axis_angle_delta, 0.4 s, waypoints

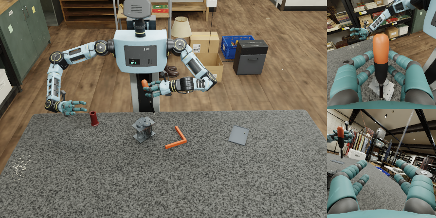R 504 -310 262, 48 83 30, 75 -56 36, 59, tips 19 -38 131, 19 37 131, -19 37 131, -19 -37 130. L 421 49 315, -25 -91 -32, -94 31 -16, 24, tips 19 19 131, 19 -21 130, -19 -21 131, -19 19 131. Base. Camera 1596 121 1146, -77 1 -63, 1 100 0

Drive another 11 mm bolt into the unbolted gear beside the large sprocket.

right position: 0.0 0.1 0.0; gripper: 5.9; thumb: 0.0 0.0 0.0; index: 0.0 0.0 0.0; middle: 0.0 0.0 0.0; ring: 0.0 0.0 0.0
left position: 0.5 -3.5 -1.0; rotation: -0.73 0.68 0.12 19.1; gripper: 1.0; thumb: -0.1 -2.3 -1.0; index: -0.1 3.6 -2.0; middle: -0.1 3.7 -2.1; ring: -0.1 -3.5 -2.0
